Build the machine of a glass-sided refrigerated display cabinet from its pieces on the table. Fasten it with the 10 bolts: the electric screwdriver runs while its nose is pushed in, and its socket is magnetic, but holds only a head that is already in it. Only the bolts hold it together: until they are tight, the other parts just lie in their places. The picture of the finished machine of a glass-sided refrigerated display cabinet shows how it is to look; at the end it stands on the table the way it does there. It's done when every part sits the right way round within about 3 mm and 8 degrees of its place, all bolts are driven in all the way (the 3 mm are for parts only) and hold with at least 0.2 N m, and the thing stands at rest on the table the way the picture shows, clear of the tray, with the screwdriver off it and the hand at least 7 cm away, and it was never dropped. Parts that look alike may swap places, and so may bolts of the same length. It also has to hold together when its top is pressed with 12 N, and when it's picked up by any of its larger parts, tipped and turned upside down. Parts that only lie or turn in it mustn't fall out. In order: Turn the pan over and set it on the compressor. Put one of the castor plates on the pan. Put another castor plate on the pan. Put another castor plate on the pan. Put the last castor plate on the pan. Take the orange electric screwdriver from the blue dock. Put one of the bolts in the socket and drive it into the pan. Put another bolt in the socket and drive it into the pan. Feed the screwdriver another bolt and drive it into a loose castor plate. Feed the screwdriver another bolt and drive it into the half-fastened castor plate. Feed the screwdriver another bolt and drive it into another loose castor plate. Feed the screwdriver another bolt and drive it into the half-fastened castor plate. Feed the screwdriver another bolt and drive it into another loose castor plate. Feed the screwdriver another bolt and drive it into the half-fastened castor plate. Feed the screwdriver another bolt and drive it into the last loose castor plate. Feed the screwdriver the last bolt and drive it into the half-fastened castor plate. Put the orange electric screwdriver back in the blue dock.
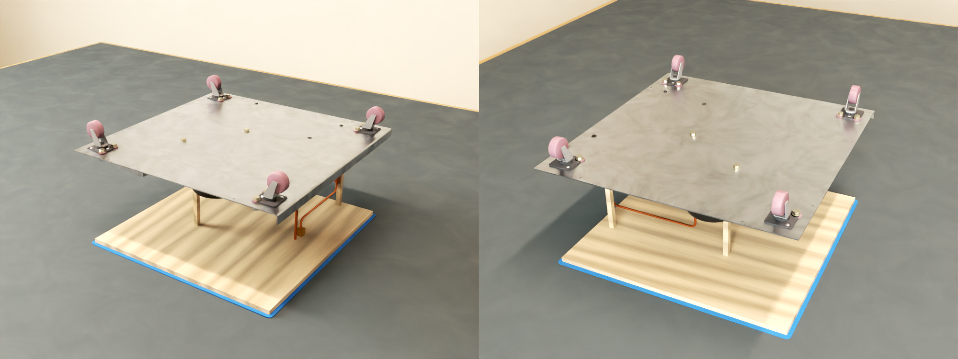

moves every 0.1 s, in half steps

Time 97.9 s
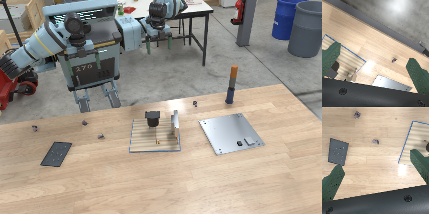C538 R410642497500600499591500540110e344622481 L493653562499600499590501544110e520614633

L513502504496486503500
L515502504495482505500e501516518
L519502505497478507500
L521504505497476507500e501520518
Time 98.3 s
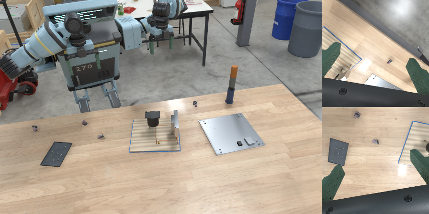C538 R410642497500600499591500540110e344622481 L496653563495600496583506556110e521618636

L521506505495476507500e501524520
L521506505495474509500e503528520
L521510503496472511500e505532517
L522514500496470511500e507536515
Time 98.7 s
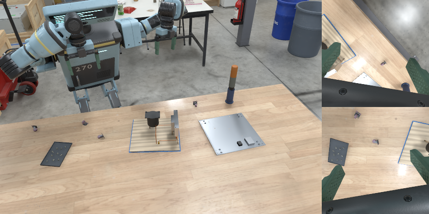C538 R410642497500600499591500540110e344622481 L500655564490599491570513571110e521624641

L522514498496470513500e506538513
L520514497496470515500e508540509
L517518495498470514500e509544505
L515520491500470514500
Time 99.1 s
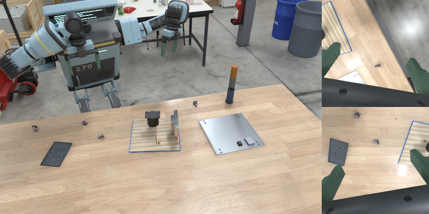C538 R410642497500600499591500540110e344622481 L505658563482597486550522584110e523633642

L512522488501470516500
L509522482501472516500e511544490
L507522479503474516500e511540482
L502522475505476515500e512540476
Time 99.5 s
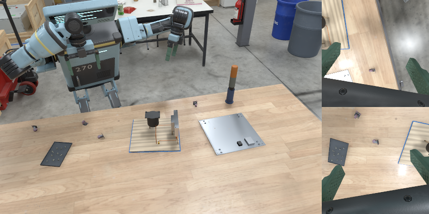C538 R410642497500600499591500540110e344622481 L507663560474595482528525593110e526642640

L497520470504476513500e513538469
L494520466506478513500e512532465
Re502504500 L492520463508480513500e511526460
L489516461510482509500e513520455
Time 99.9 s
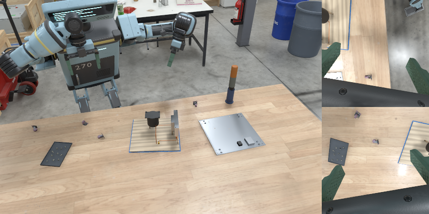C538 R410642497500600499591500540110e343621480 L506668553467593482511523597110e528649633

L487510458509480507500e513516447
L485506456511482504500e511504447
L483510460512484502500e510502450
L483504460512484500500e508494450
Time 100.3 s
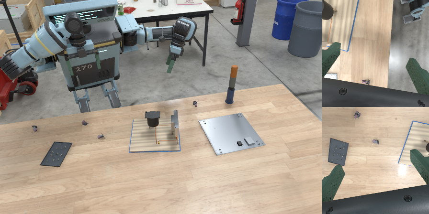C538 R410642497500600499591500540110e344622480 L503670544466593485496514599110e531652621

L483504460512486498500e506490450
L486502462511486494500e502482453
L486500466511484492500e501478455
L487500468511484492500e501474457
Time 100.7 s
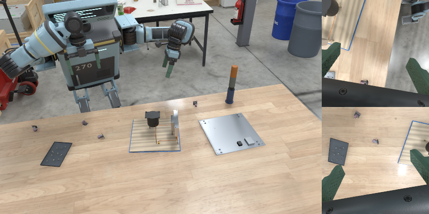C538 R411641497500600499591500540110e343621480 L500670537470595490487507599110e531648610

L489498471511486490500e499474458
L494492475510486488500e498470462
L496492476508486487500e494464466
Re500502500 L496496478508486487500e495468470
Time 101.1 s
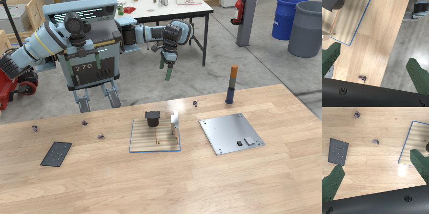C538 R410642497500600499591500540110e344621480 L498669530480598495475499597110e531642602

L499492480506486487500e494466475
L502492486506486485500e492472477
L504486485504486485500e493466481
L502494489504488487500
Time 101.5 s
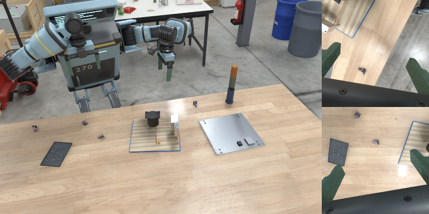C538 R410642497500600500591500540110e344622480 L498668527489599498466498594110e529635597

L504490489502490489500e492472489
L505498495505490491500
L505490495501492492500e495480493
L503492495501494494500
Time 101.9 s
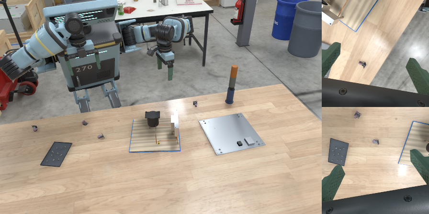C538 R410641497500600499591500540110e344622481 L499666525498600499458500591110e528630594

L502498498501496496500
hold
hold
L500498500
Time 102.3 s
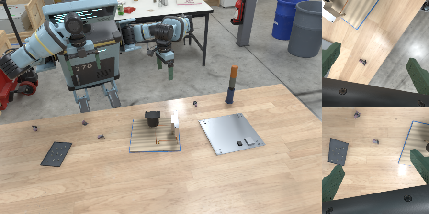C538 R411642497500600499591500540110e344622480 L499665524500600500456500590110e528629594

hold
hold
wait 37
B500501500
B501503499
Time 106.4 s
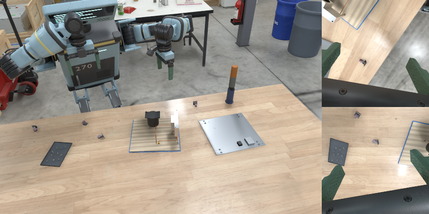C538 R410642497500600499591500540110e344622481 L499665524500600500456500590110e528629594

B502506498
B503509498
B503511498
B504513497
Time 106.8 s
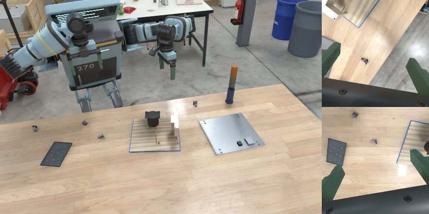C538 R414642497500600499592500540110e347622481 L502665524500600500457500590110e531629593

L500500500 B505516496
B506519495
B507521495
B507523494
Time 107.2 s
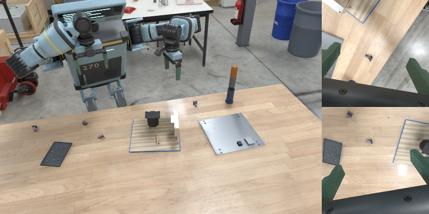C538 R420642498500600499592500539110e353622483 L509665523500600500458500591110e539629592

B508525494
B508527493
B509529493
B510531492
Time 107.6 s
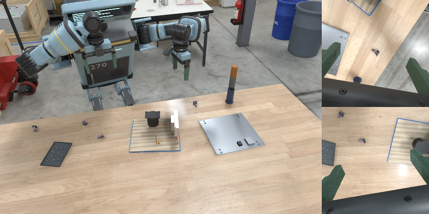C538 R430642498500600499593500537110e363622485 L520665522500600500460500592110e551629590

B510532492
B510534492
B511536491
B512537491
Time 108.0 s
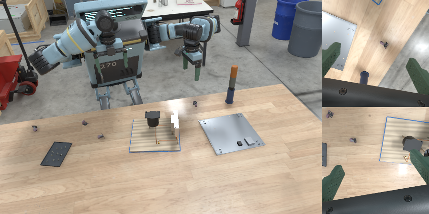C538 R443642499500600499594500534110e375622487 L533665520500600500462500593110e566629588

B512538491
B512538490
B512539490
B513540490
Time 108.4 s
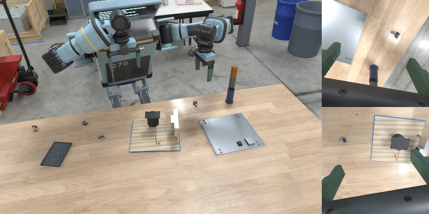C538 R457642499500600499595500532110e389622489 L548665518500600500465500594110e583629584

B513540490
B513540490
B512540490
B512540490
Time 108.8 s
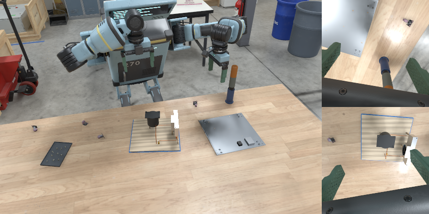C538 R472642499500600499596500529110e404622491 L563665515500600500468500595110e600629580

B513540490
B513539490
B512538491
B512538491
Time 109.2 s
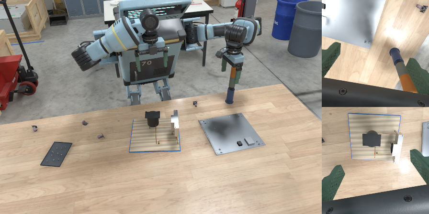C538 R487642498500600499597500526110e418622492 L579665511500600500470500596110e617629576

B511537491
B511535491
B510533492
B510532492
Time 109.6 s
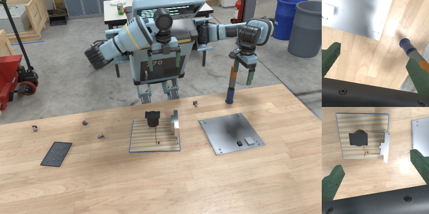C538 R500642497500600499597500523110e431622493 L592665508499600500473500596110e633629571

B510531492
B509530493
B508528493
B508525494
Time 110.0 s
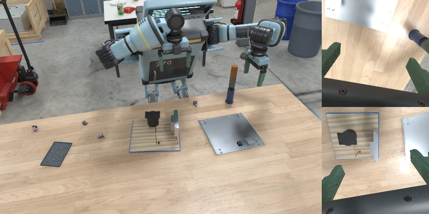C538 R511642496500600499598500521110e442622494 L604665505499600500475500597110e645629567

B508523494
B507521495
B506518495
B505516496
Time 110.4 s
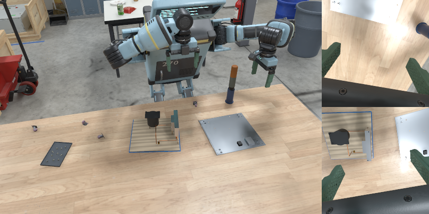C538 R519642495500600499598500520110e450622493 L611665503499600500476500597110e654629564

B504514497
B503511498
B502508498
B502506498
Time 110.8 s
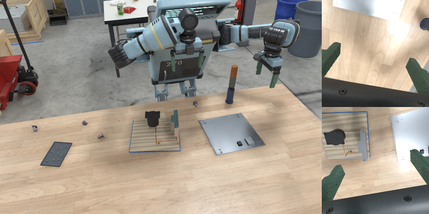C538 R523642494500600499598500519110e455622494 L616665501499600500477500597110e659629563

hold
hold
hold
hold
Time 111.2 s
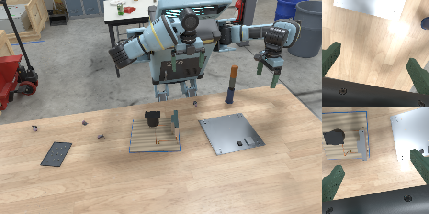C538 R524642494500600499598500519110e455622494 L616665501500600500478500597110e660629562

hold
hold
hold
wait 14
R496502499 L497506496
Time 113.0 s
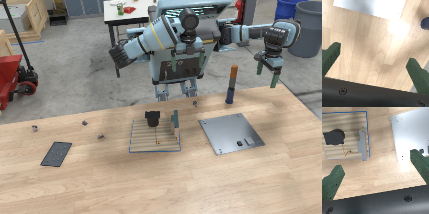C538 R524642494500600499598500519110e455622494 L616665501500600500478500597110e660629562

R489506498e484496503 L494514491
R475512496e465492508 L488530478
R460516492e449490511 L482548465500500500460
R447520489e436490515 L476564455500500500460
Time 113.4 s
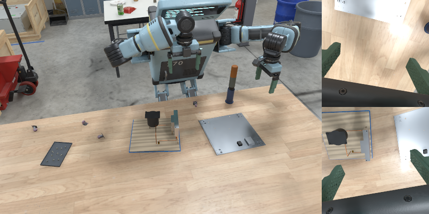C538 R519644493500600499598500519110e448621495 L614672497500600500478499597105e658631558

R439522488e427486522 L473572448500500500460
R433528487e422486529 L473582446500500500469
R433526487e424486533 L472578444
R433526489e430498530 L472576442
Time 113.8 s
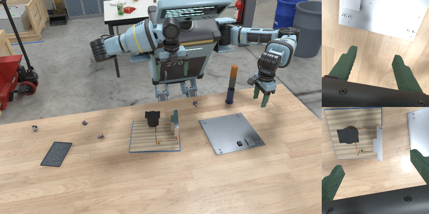C538 R505649491500600499598500519110e432618501 L608688485500600501478499597060e653636548

R435528487 L472578440
R437528484 L472578440
R437528484 L474576440
R435528487e447524525 L475574445
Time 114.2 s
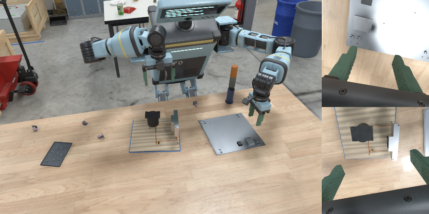C538 R491656488500600499598500519110e419623505 L602705472500600501477499597060e644644536

R437526486 L476572455
R441524490 L480566467498500498500
R446522491 L486558478
R458516493 L494542487
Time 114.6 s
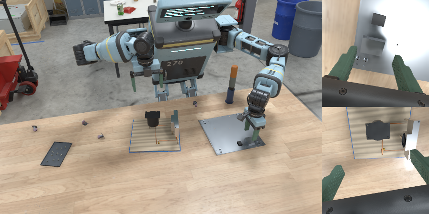C538 R478661485500600499598500519110e409628511 L598719465500600500477500597060e636651530

R473510494 L499526496
R485506496 L502512498
hold
L500500500
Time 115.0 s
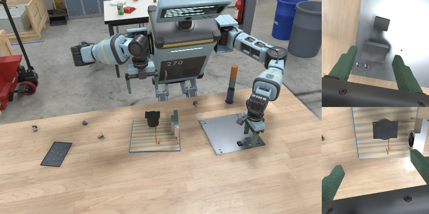C538 R474663485500600499598500519110e406630513 L598723464500600500478500597060e636653529

hold
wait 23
L500502500
L502506500
L502512500
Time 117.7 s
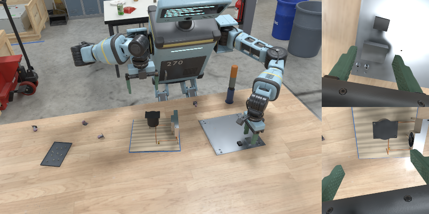C538 R474663485500600499598500519110e406630513 L598723464500600500477500597060e636653529

L502518498
L502520498500500502500
L502520500
L502516500
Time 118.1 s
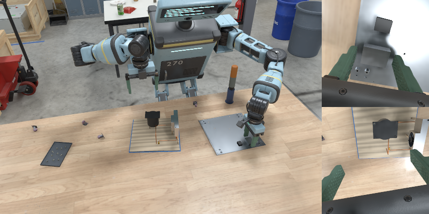C538 R474663484500600499598500519110e406630513 L598727464499600500477500597060e635655529

L500512500
hold
L500502500
L500500500500500500460
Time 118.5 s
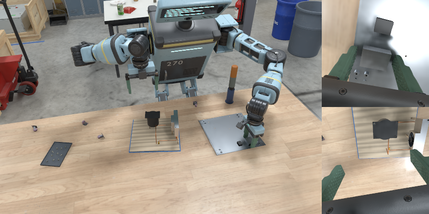C538 R474663485500600499598500519110e406630513 L598729464499600500478500597060e635656529

L500500500500500500460
L500500500500500500460
L500500500500500500460
L500500500500500500490
L500500500500500500490
L500500500500500500490
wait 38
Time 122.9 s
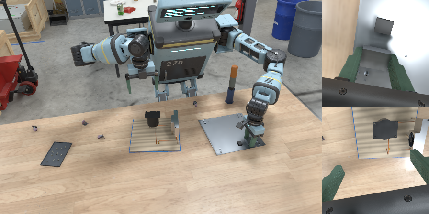C538 R474663485500600499598500519110e406630513 L598729464499600500478500597043e635656529

R502500500500504500500 L500498500
R506502497502512500500 L500496500498500498500
R511504494504524497500 L500490500496500499500
R517504493505540495500e509492494 L498482500491500497500
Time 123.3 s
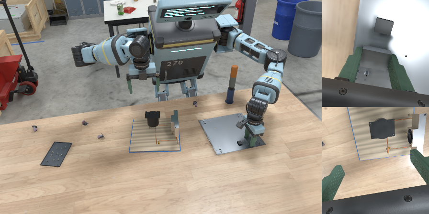C538 R476663484501600501600499506110e407630512 L598728464500600498477502597043e636656530

R523506490507558495500 L496474499489502496500
R530506487509574494500 L493466495487504496500
R536510484513584496460 L490464491488506498500
R537508482517590495460e524490484 L488466490488508498500
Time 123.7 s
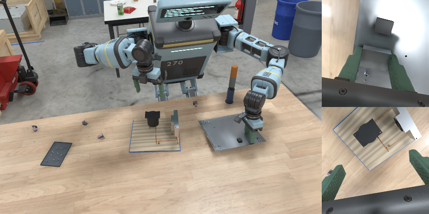C538 R483665480507599507587497451099e411629510 L597722462503599488481513597043e638652531

R537508482518592497460 L484470487488510500500
R535508482518592499460 L479470485490512500500
R537510480522592500460 L477470484490512500500
R535510480525590502461e524492486 L475472484490512500500e495482495
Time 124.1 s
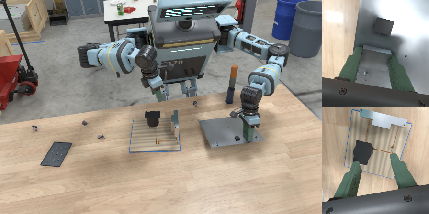C538 R491667476516598515536509407042e416628506 L593716459503598478490522597043e638650531

R535510480525590504500 L475472486488512500500
R535508482525590506500 L474470488488512500500
R535508482528590508500 L476470488488512500500
R535508480530588509500e528490487 L476470488488512500500
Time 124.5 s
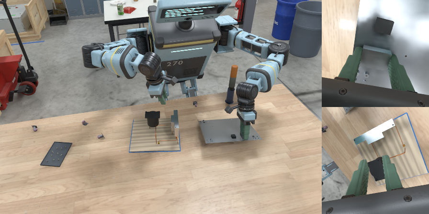C538 R498669472523595522470529409024e421626503 L587711456502595469500531595043e637647530

R535508480532588511500 L478470489486512502500
R535506480535588512500 L476470490486512502500
R535506482535586514500 L476470492486514502500
R535506482537584516500e534490486 L472472492488514500500
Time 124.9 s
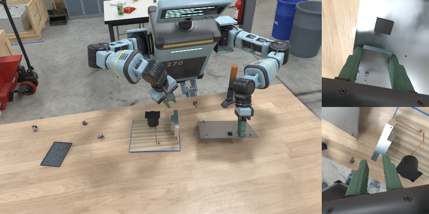C538 R506670468531591529421541455024e428625500 L582705454498591458509542590043e638645531

R535506480539584518500 L475472494488514502500
R537506478539582518500 L473472496486514502500
R537510480542580519500 L475474498486514502500
R537508480544580521500 L474472500486514502500
